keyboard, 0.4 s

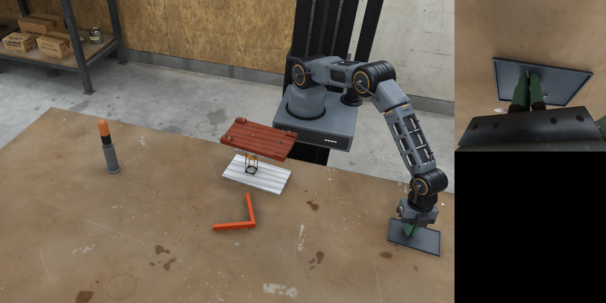R 561 961 764, 0 100 -6, 100 0 -4, 6. Base. Camera 979, 0 65 76, 100 0 0

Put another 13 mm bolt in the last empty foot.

> a7 r21 w2 k1 e2 j1 x6
